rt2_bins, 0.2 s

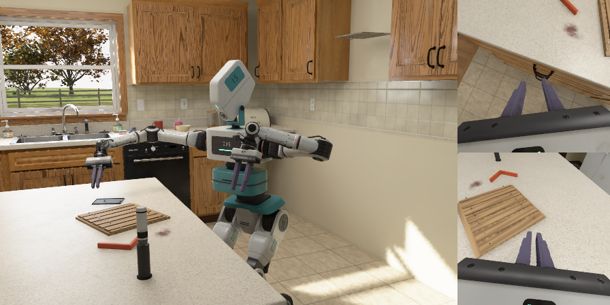R 607 -470 116, 57 51 -65, 63 -78 -6, 11. L 419 268 171, 42 0 -91, 0 -100 0, 40. Base. Camera 1758 1255 594, -78 -60 -16, -61 79 -1

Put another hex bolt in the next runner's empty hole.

0 114 108 116 81 168 135 233 128 128 128 128 128 128 176 128 128 128
